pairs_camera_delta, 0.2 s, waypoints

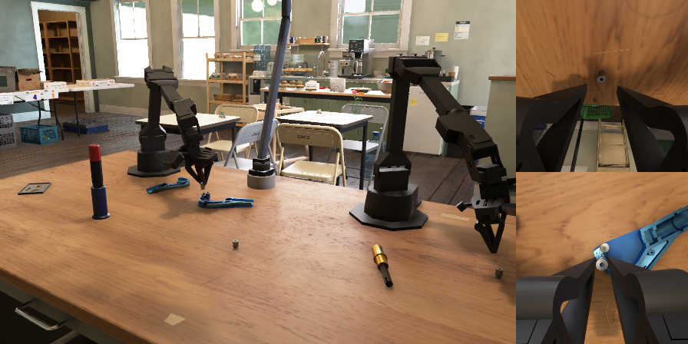R -174 30 1336, 15 88 45, 81 16 -57, 13. L 494 150 891, 22 97 12, 54 -22 81, 36. Camera 450, 0 -96 -26

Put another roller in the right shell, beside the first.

R: position x=+1 y=+3 z=+2 rotation rx=-0.1 ry=+0.0 rz=-0.1 grip=-10 | L: rotation rx=+0.0 ry=+0.1 rz=+0.0 grip=+1
